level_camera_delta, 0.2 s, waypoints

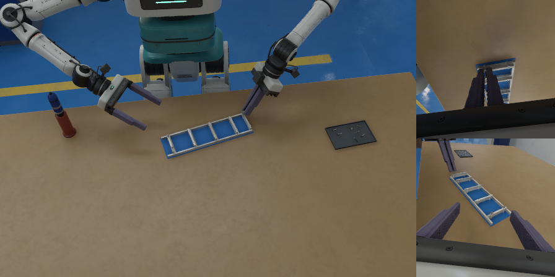R -250 1066 958, 85 42 -32, -35 0 -94, 109. L 84 1120 1007, -46 86 -20, 33 -4 -94, 6. Base. Camera 1920, -4 78 62, 100 5 0

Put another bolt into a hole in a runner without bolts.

R500500500 L500502501500500500494 B500500500
